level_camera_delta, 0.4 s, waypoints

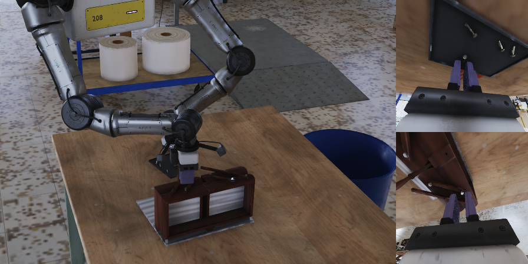R -12 962 1548, 0 100 0, 17 0 -99, 16. L -43 1151 1976, 17 97 20, -76 0 65, 10. Base. Camera 1174, 1 46 89, 100 -2 0

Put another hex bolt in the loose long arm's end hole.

R500500500500500500500 L500505499500500500500 B500500500
